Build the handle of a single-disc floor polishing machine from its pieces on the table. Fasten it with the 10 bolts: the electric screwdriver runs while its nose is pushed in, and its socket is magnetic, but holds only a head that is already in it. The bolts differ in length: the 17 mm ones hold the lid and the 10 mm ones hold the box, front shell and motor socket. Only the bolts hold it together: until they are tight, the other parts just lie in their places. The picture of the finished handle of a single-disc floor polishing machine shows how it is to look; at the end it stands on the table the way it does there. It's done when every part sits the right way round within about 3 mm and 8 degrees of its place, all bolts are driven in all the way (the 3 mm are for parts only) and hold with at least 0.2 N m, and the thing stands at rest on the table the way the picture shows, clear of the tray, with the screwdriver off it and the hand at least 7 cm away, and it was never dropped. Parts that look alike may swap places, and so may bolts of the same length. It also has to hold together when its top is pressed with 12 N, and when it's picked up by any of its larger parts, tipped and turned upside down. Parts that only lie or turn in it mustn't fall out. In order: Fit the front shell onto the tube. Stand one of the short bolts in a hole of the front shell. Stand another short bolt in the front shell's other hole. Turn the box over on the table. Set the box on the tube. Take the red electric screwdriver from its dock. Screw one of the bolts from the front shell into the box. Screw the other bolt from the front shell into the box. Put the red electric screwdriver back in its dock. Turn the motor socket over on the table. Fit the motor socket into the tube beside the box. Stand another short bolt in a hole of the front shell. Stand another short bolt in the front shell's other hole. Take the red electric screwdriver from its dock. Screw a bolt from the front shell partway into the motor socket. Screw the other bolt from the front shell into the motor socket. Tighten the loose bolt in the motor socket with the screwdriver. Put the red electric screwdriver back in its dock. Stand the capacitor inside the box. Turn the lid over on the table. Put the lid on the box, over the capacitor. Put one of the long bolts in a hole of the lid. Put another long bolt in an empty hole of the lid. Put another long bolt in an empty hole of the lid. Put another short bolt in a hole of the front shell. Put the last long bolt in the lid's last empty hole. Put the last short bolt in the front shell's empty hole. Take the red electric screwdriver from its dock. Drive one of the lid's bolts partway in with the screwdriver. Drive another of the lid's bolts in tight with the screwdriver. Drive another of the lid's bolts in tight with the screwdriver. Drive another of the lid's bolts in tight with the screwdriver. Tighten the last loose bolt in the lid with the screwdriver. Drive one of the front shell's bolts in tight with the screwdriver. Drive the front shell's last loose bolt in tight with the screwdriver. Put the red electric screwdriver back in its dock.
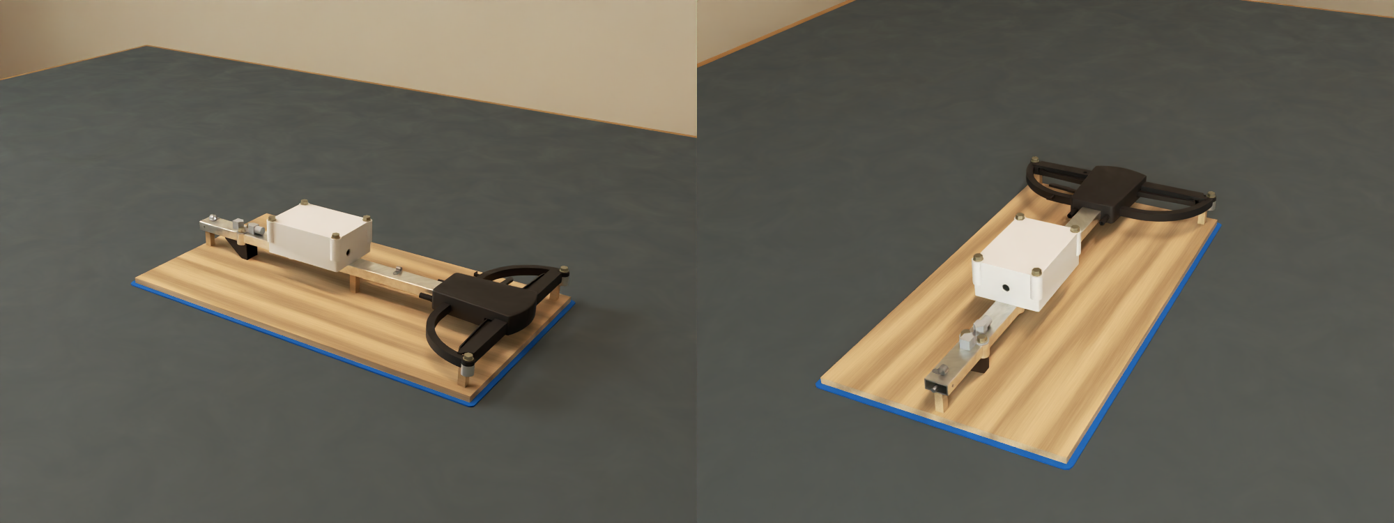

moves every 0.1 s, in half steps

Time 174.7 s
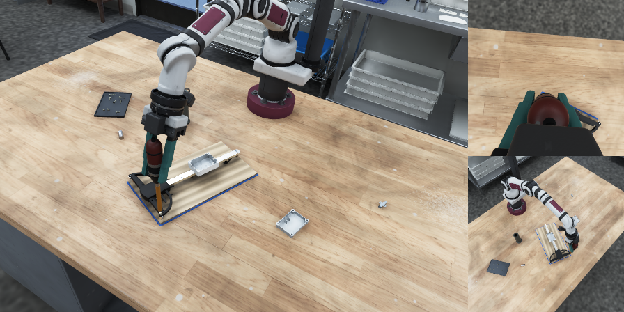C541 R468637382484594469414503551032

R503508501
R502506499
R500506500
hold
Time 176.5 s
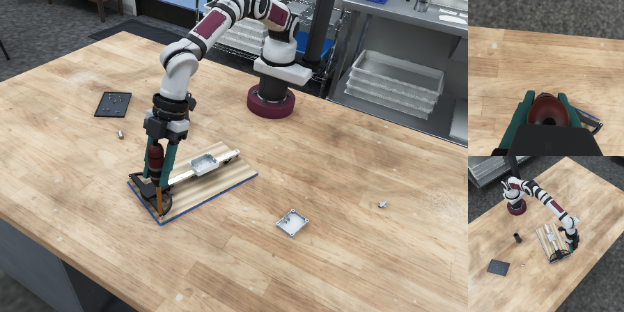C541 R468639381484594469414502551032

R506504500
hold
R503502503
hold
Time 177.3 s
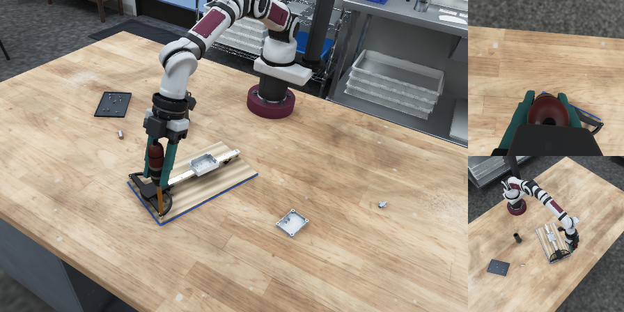C541 R469639382485594469414503551032

R497504499
R497502499
R499502498
R501502497
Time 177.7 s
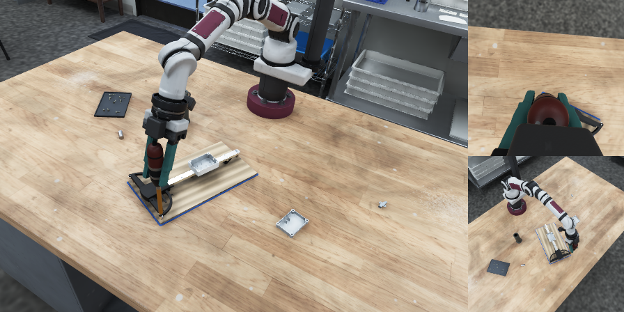C541 R468639382484594469414503551032

hold
R501504497
R502504499
R503502501
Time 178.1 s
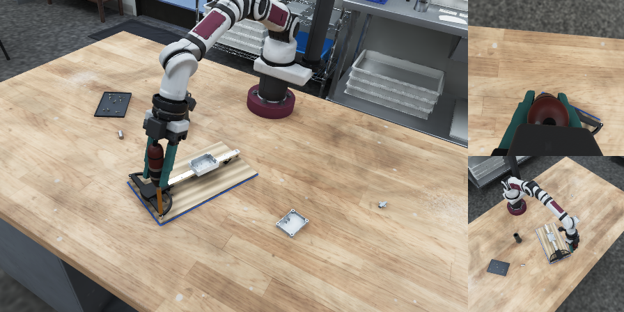C541 R468639381484594469414502551032

hold
R501504502
hold
hold
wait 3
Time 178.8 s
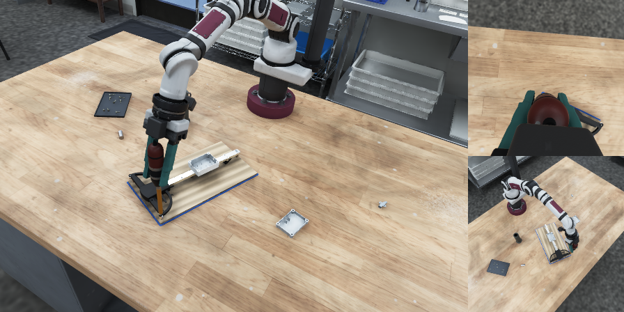C541 R468639382484594469414503551032

R502504499502500499500
R502504499502496499500
R501502502502492499500
R501502502501490497500
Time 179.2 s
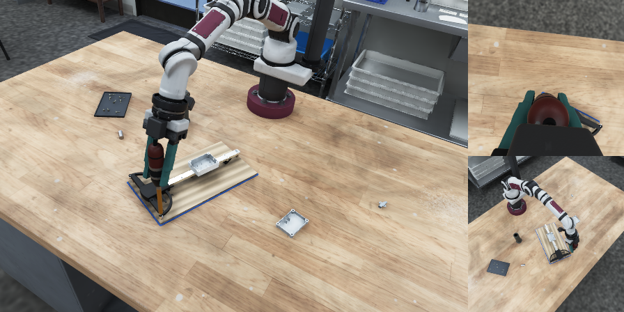C541 R468639382485594468412502548032

R501504504502490499500
R501504502502490499500
R499502503502492499500
R498502501502494499500
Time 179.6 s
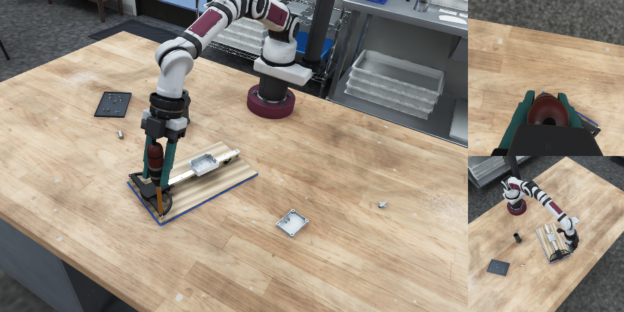C541 R468639382488594467410503543032

R498502501503494501500
R499502498503494501500
R499502498500496500500
R501502497
